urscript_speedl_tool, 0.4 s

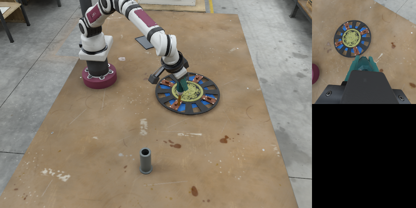R 97 580 713, 28 88 38, 52 20 -83, 28. Camera 1563, 0 69 72, 100 0 0

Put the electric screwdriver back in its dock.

speedl(in_tool([-0.142, 0.107, -0.151, -0.54, -0.08, 0.98]), a=5)
rq_move(254)
